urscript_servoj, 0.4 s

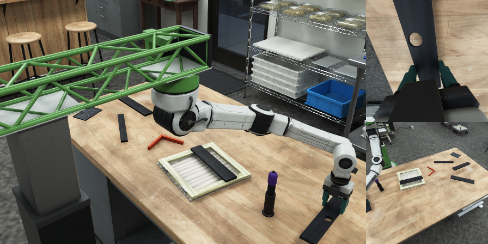R joints 1 71 95 51 -78 -73 116, 842 -314 61, 1 -1 -100, -16 99 -1, 59. Torso joints 467. Base. Camera -320 -838 1077, 55 68 -49, 78 -63 -1
servoj([0.0123, 1.2357, 1.6650, 0.8880, -1.3585, -1.2810, 2.0328])
rq_move(96)
set_torso([0.467])
set_base([0.000, 0.000, 0.0000])

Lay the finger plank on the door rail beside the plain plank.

servoj([-0.0928, 1.2532, 1.6860, 1.0276, -1.3454, -1.3080, 1.6875])
rq_move(123)
set_torso([0.469])
set_base([0.000, 0.000, -0.0001])
